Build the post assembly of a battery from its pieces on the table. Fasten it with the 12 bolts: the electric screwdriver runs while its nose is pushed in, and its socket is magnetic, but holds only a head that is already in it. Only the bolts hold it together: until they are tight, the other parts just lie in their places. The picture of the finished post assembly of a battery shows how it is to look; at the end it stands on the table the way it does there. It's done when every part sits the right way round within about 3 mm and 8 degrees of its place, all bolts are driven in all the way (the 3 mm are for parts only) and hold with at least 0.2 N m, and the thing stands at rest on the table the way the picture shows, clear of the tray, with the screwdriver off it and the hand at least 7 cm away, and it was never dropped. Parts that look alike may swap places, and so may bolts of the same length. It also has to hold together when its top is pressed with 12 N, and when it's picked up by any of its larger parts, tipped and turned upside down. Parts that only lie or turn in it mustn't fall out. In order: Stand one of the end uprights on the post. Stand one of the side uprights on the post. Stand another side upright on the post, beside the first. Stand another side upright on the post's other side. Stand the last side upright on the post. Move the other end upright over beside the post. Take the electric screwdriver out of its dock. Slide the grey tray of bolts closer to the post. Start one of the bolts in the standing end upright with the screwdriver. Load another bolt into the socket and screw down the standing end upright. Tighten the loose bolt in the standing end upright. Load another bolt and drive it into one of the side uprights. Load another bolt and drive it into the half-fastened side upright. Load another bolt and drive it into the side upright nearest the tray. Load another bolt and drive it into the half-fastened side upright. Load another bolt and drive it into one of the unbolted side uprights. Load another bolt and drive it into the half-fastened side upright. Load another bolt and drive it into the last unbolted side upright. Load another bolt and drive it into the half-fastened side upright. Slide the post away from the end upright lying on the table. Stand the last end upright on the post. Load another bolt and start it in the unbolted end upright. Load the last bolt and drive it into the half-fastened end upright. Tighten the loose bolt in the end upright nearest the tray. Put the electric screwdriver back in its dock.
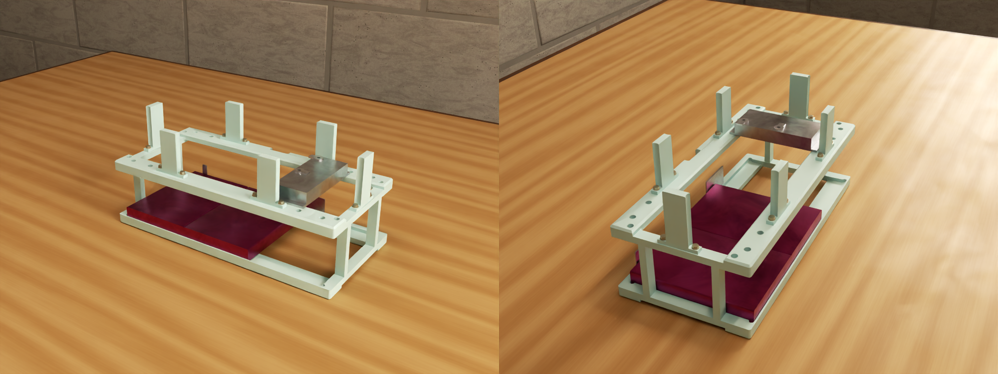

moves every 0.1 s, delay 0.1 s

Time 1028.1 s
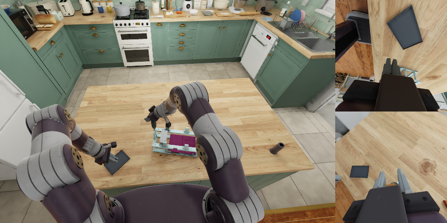C550 R471679385445577532551501586035e520580327 L427708327533594504490500600006e419587307

R507463515501502501500
R517465519502506504500
R526469522503509507500
R532473523503511508500
